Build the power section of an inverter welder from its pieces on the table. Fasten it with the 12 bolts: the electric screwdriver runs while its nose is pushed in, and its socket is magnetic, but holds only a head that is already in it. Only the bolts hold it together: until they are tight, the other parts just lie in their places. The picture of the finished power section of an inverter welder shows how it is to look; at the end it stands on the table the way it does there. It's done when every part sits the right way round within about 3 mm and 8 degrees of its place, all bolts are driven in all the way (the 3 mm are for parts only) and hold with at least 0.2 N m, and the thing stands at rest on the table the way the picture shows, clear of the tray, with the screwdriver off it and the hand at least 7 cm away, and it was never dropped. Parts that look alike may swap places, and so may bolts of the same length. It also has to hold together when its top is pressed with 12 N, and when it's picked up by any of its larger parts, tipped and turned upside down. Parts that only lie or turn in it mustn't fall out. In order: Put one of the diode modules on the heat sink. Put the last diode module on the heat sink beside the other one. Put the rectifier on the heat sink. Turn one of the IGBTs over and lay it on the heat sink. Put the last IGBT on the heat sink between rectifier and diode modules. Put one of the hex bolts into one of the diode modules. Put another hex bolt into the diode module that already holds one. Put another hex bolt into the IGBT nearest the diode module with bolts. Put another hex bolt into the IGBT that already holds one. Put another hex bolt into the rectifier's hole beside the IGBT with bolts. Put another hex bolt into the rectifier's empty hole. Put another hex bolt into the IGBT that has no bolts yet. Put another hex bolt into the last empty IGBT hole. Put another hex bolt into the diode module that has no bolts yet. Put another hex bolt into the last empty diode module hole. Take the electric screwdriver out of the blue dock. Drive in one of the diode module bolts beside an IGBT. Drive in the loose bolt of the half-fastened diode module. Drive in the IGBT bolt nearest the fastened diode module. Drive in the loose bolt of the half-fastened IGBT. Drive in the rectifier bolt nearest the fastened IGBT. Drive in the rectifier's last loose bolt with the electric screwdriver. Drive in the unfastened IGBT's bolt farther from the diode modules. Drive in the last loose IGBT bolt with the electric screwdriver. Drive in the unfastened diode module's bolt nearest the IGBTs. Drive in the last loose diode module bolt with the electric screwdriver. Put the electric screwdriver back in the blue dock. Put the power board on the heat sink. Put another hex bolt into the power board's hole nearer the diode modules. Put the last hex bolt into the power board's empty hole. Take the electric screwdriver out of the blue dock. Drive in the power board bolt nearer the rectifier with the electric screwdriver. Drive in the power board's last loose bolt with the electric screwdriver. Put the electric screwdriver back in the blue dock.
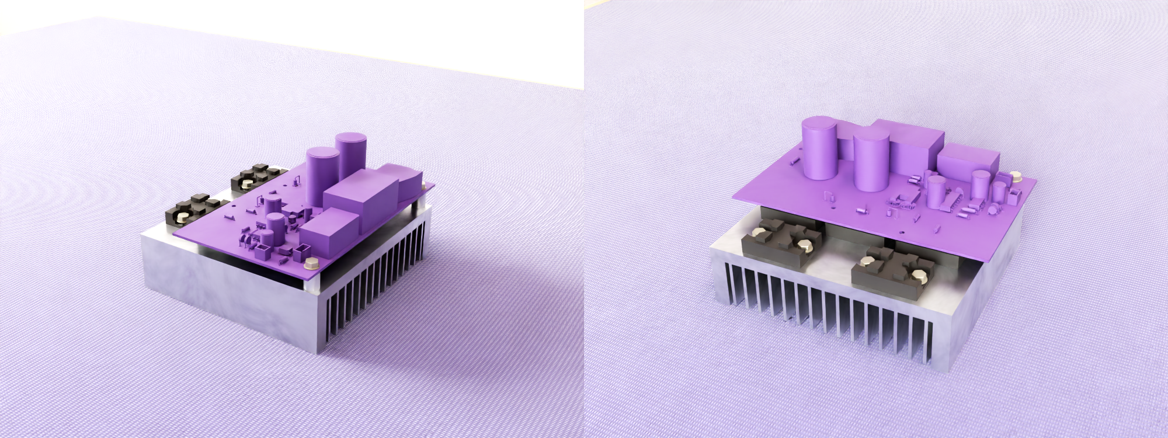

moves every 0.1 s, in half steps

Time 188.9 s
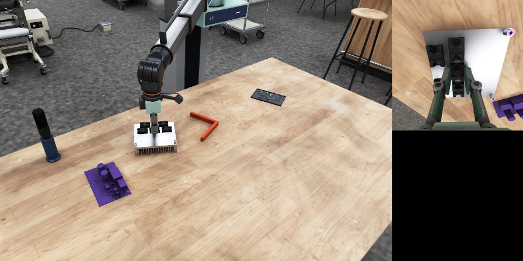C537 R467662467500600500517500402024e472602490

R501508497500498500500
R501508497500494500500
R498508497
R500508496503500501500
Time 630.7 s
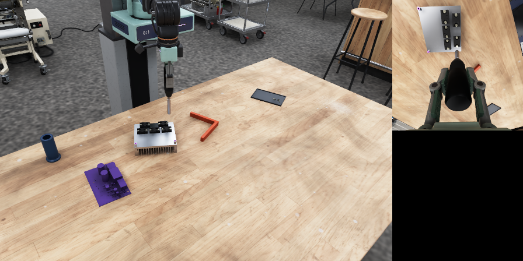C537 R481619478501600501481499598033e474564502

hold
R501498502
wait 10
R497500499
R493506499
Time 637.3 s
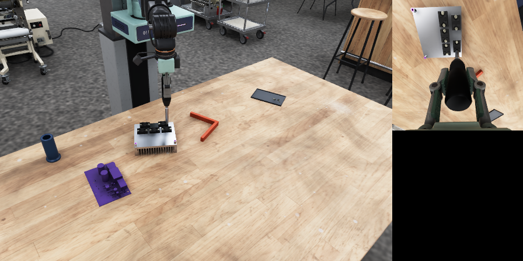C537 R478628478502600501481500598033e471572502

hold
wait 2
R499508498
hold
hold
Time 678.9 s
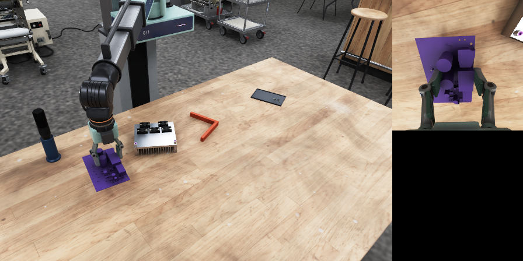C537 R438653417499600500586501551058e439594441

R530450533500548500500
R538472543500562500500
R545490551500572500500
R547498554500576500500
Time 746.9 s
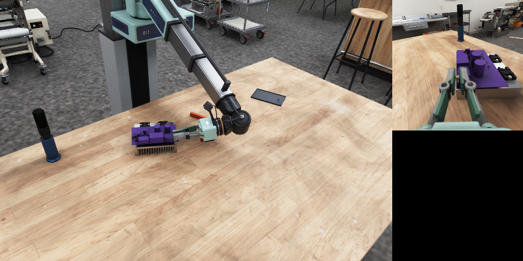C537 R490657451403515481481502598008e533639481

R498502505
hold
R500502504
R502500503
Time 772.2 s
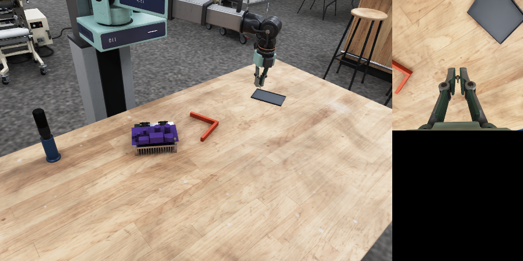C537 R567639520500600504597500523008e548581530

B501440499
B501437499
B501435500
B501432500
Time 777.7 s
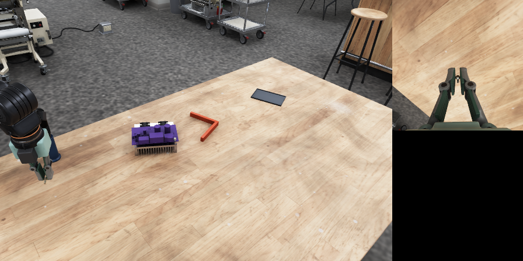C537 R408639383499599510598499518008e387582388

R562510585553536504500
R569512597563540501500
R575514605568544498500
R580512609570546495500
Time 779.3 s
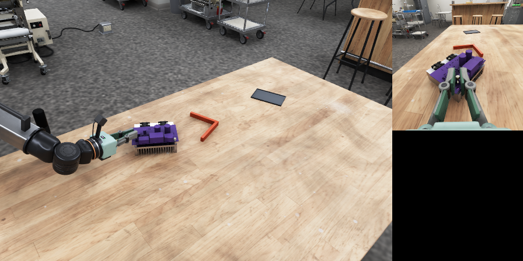C537 R452651442564516575576499435008e394634406

R503528505
hold
hold
hold
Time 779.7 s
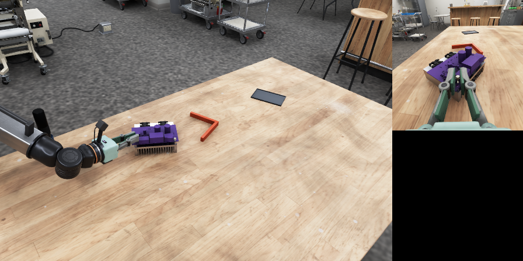C537 R452655442565514574575499434008e394638407

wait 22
R499500498
R496504498497500499500
R495506498
R495508498
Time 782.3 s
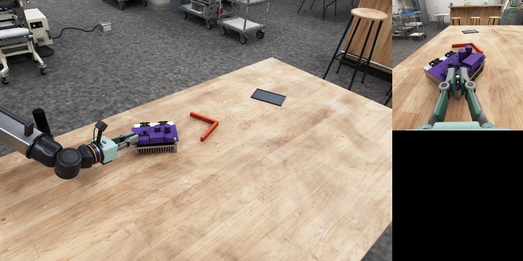C537 R452655442565515574575498434008e394638407

R497510499
R500510500
R500510500
R500510500
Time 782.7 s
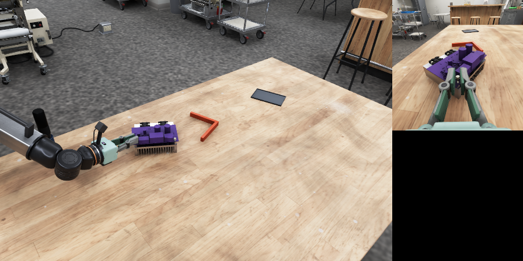C537 R452657442565515574575498434008e393639407

R500510500
hold
hold
R499502503
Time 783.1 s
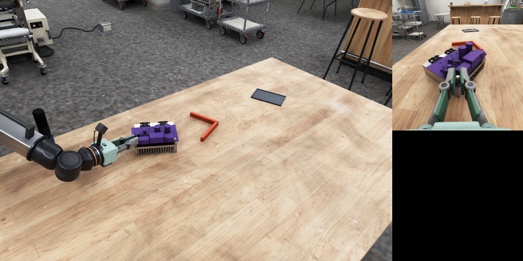C537 R452658442565515574575498434008e394640407

hold
R499502503
hold
R500506500
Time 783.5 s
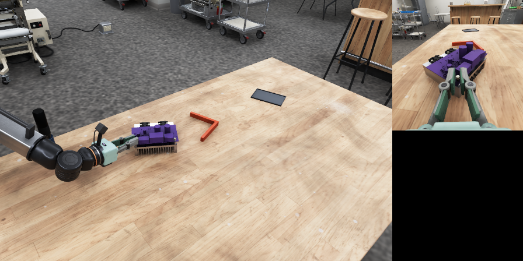C537 R452658442565515574575498434008e393640407

R500508500
R500508500
R500506500
R500500500
hold
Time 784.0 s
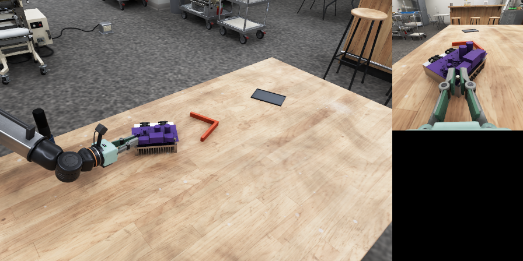C537 R452659442565514574575498434008e393641407

hold
hold
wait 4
R500500500500500500515
R500500500500500500505
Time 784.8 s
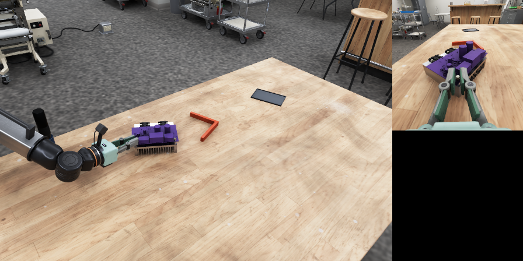C537 R452659442565515574575498434008e393641407

hold
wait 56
R500498500
R502488499
R503474501
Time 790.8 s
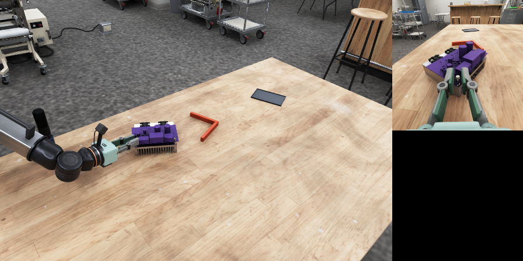C537 R452658442565515574575498434013e393640407

R504450500
R504428500
R501410497
R496400498
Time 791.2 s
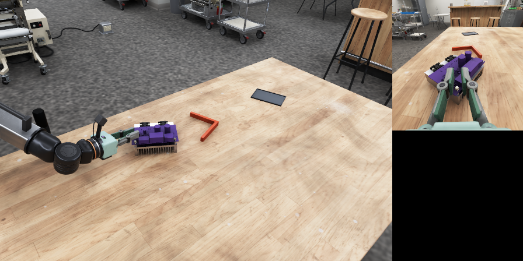C537 R452651442565515574575498434013e394632407

R490396499498502501500
R480394502494502506540
R459402500484508516500
R435416498472512527500
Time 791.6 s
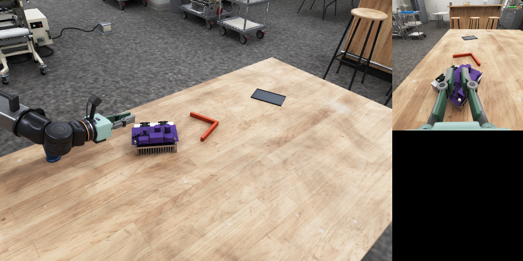C537 R450633442566520573575498433013e390615408

R407438493461516540500
R386458489454520549500
R371472488450522554500
R365476484448524559500
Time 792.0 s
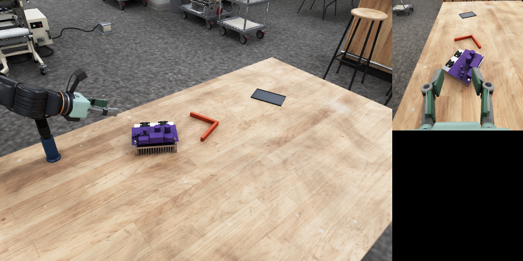C537 R433624441563550559568499427053e374592415

R364478483449524561500
R367478481450524563500
R368478483452524566500
R368476483453524568500
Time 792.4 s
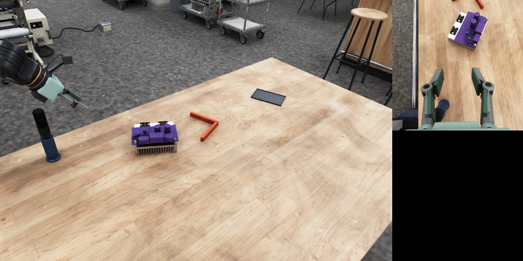C537 R412621438547581534559499419053e362574425

R364476483456524569500
R366476482458524568500
R377482485465522564500
R397492489471518555500
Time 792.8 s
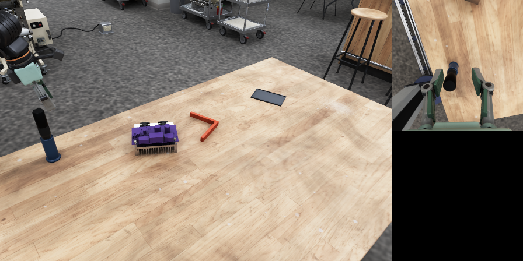C537 R392617436518598509548499412053e357564435

R429506492481512540500
R459518496489506525500
R481518499
R493512499
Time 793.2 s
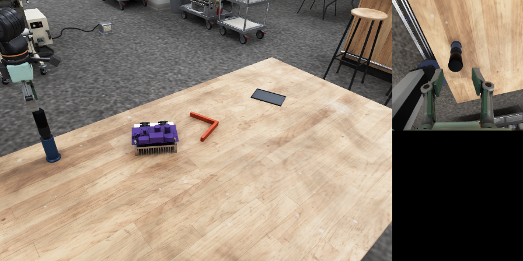C537 R382619435501600499543499410053e358564438

hold
hold
hold
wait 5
R501502502501500502495
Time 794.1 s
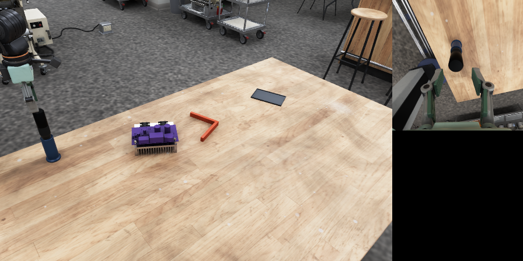C537 R382619435500600499543499410053e358564438

R505510504
R507520508
R508538509499500503500
R507554508
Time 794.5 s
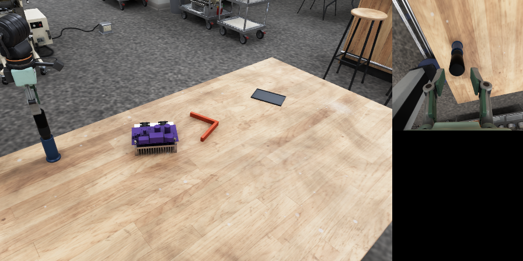C537 R383622435499600500543500410048e359566439

R503566505501500502500
R501572502
R499574503
R499570503
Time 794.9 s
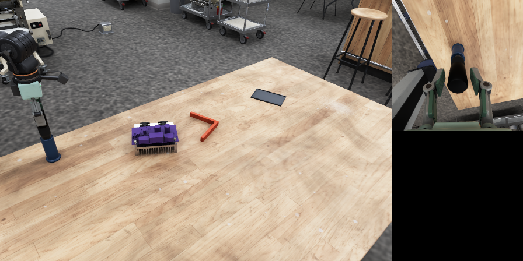C537 R383633436499600500543501410048e360575439

R501554502
R501538502
hold
R500510500
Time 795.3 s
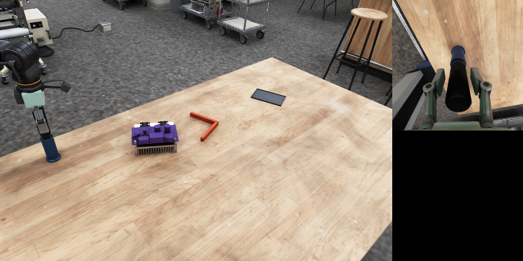C537 R384640436499600500543501410048e360581439

hold
hold
R500500500500500500467
hold
hold
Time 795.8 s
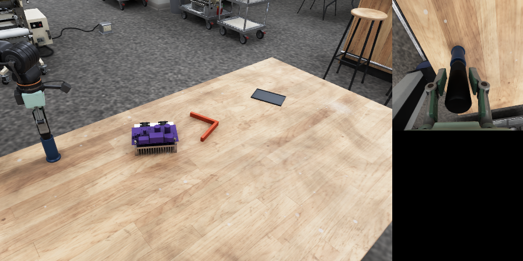C537 R384640436499600500543500410033e360582439

hold
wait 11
R501498502
R503490501
R502476499
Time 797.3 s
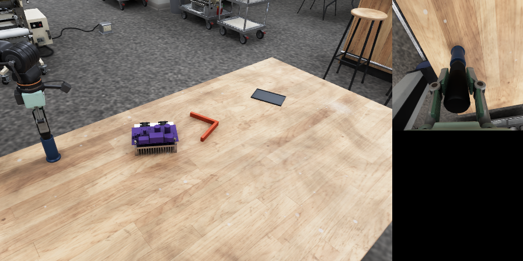C537 R384640436499600500543500410033e360582439

R500452500
R497430499
R497412499
R499402498
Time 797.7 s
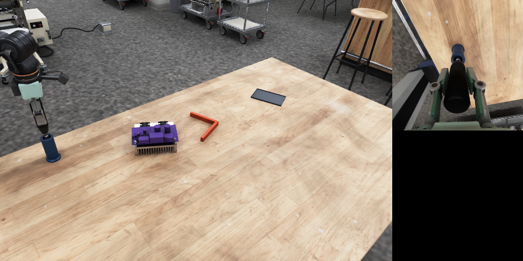C537 R384631436499600500543501410033e360574439

R503396498
R512396500
R532408505
R557426507
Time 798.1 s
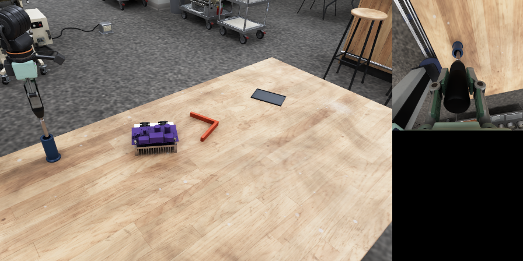C537 R385615436499600500543500410033e362561439

R589452512
R615472516
R628492515
R634502514499500498500
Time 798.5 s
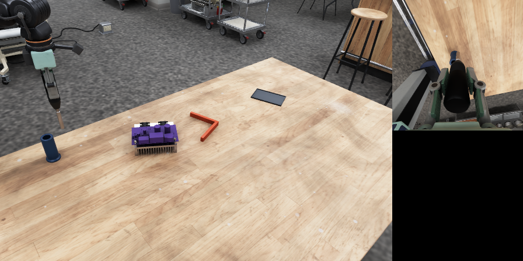C537 R401609438498600500543501410033e378556441

R631510513
R632514515
R634516514
R636516513
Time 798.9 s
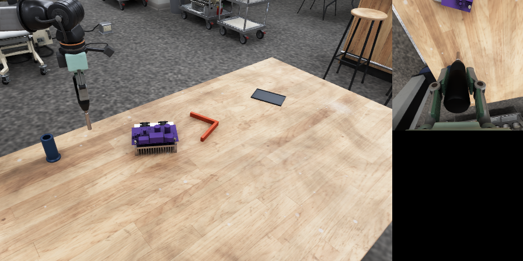C537 R422611441499600500543500410033e398557443

R636514513
R632512515
R621510514
R605510514501500497500
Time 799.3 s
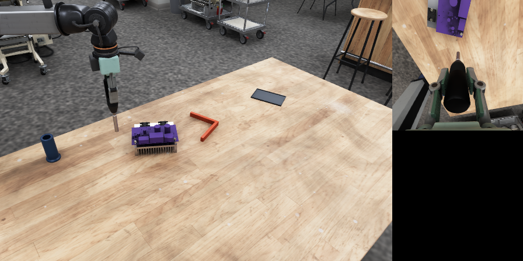C537 R441614443499600500543500410033e419559445

R577510510
R550510506
R526508501499500498500
hold
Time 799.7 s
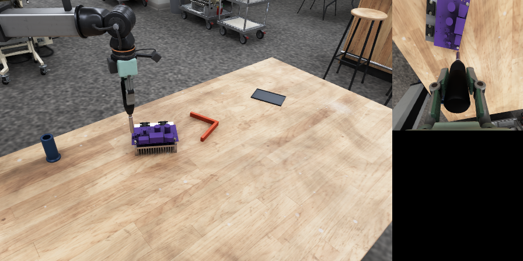C537 R453615444500600500543500410033e429560446

hold
hold
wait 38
R499500503
R500506504
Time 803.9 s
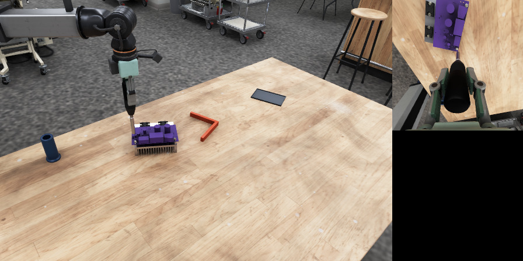C537 R454616444500600499543499410033e429561446

R501514506502500499500
R501528506503500498500
R501538506
R500536504
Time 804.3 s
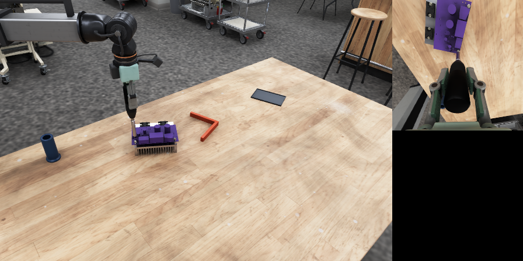C537 R454620445501600501543500410033e429564446

R501528502
hold
hold
hold
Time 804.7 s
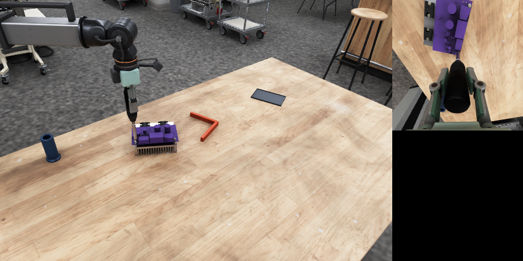C537 R454624445501600501543500410033e429567446

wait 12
R497502499
R496506498
R496512498
R497518499
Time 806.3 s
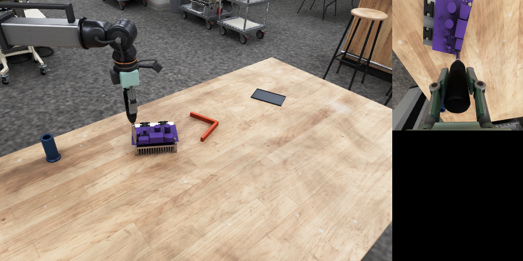C537 R454625445501600501543500410033e429568446

R500520500
R500516500
R500514500
R500510500
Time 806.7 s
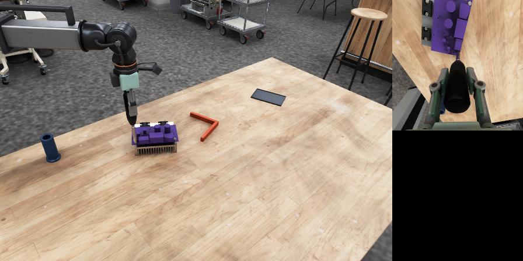C537 R454627445502600500543500410033e428570446

hold
hold
R499506503
R499508503
